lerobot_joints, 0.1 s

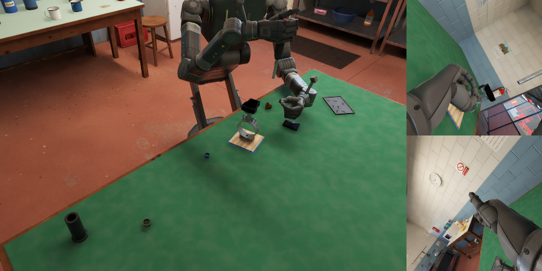R joints 61 17 -21 97 80 -49 67, 552 0 471, -15 99 8, 98 14 10, 0, tips 65 95 80, 22 50 78, 5 46 75, -12 45 74, -29 50 76. L joints 33 3 -14 68 108 -46 6, 591 -23 150, -10 -97 22, -99 10 1, 0, tips 18 -40 106, 19 -53 108, 6 -44 68, -10 -41 61, -21 -40 55. Torso joints 248. Base. Camera 1455 -642 835, -73 24 -64, 32 95 0
{"right_j1.pos": 61.1, "right_j2.pos": 17.3, "right_j3.pos": -21.2, "right_j4.pos": 96.7, "right_j5.pos": 79.8, "right_j6.pos": -48.5, "right_j7.pos": 67.0, "right_grip.pos": 0, "right_thumb_x.pos": 64.9, "right_thumb_y.pos": 95.4, "right_thumb_z.pos": 80.1, "right_index_x.pos": 22.2, "right_index_y.pos": 50.0, "right_index_z.pos": 77.8, "right_middle_x.pos": 4.6, "right_middle_y.pos": 46.1, "right_middle_z.pos": 75.2, "right_ring_x.pos": -11.8, "right_ring_y.pos": 44.9, "right_ring_z.pos": 74.2, "right_little_x.pos": -29.1, "right_little_y.pos": 50.1, "right_little_z.pos": 75.8, "left_j1.pos": 33.3, "left_j2.pos": 2.8, "left_j3.pos": -14.4, "left_j4.pos": 67.9, "left_j5.pos": 108.1, "left_j6.pos": -45.8, "left_j7.pos": 5.8, "left_grip.pos": 0, "left_thumb_x.pos": 18.1, "left_thumb_y.pos": -40.2, "left_thumb_z.pos": 105.9, "left_index_x.pos": 19.1, "left_index_y.pos": -52.9, "left_index_z.pos": 108.0, "left_middle_x.pos": 6.3, "left_middle_y.pos": -44.1, "left_middle_z.pos": 68.2, "left_ring_x.pos": -10.0, "left_ring_y.pos": -41.1, "left_ring_z.pos": 60.7, "left_little_x.pos": -21.1, "left_little_y.pos": -40.3, "left_little_z.pos": 55.0, "t1.pos": 247.9, "forward.pos": 0.0, "left.pos": 0.0, "turn_left.pos": 0.0}

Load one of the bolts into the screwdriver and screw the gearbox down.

{"right_j1.pos": 60.2, "right_j2.pos": 16.4, "right_j3.pos": -22.5, "right_j4.pos": 97.5, "right_j5.pos": 74.1, "right_j6.pos": -46.1, "right_j7.pos": 69.9, "right_grip.pos": 0, "right_thumb_x.pos": 64.1, "right_thumb_y.pos": 95.8, "right_thumb_z.pos": 80.2, "right_index_x.pos": 22.2, "right_index_y.pos": 50.2, "right_index_z.pos": 76.2, "right_middle_x.pos": 4.7, "right_middle_y.pos": 47.0, "right_middle_z.pos": 73.0, "right_ring_x.pos": -11.9, "right_ring_y.pos": 44.9, "right_ring_z.pos": 73.2, "right_little_x.pos": -29.0, "right_little_y.pos": 50.6, "right_little_z.pos": 75.7, "left_j1.pos": 33.3, "left_j2.pos": 2.9, "left_j3.pos": -14.4, "left_j4.pos": 67.9, "left_j5.pos": 108.1, "left_j6.pos": -45.8, "left_j7.pos": 5.8, "left_grip.pos": 0, "left_thumb_x.pos": 18.2, "left_thumb_y.pos": -42.4, "left_thumb_z.pos": 104.4, "left_index_x.pos": 19.4, "left_index_y.pos": -51.0, "left_index_z.pos": 107.1, "left_middle_x.pos": 6.3, "left_middle_y.pos": -44.2, "left_middle_z.pos": 67.6, "left_ring_x.pos": -10.0, "left_ring_y.pos": -41.1, "left_ring_z.pos": 60.6, "left_little_x.pos": -20.6, "left_little_y.pos": -40.3, "left_little_z.pos": 55.2, "t1.pos": 248.0, "forward.pos": 0.1, "left.pos": 0.0, "turn_left.pos": 0.0}
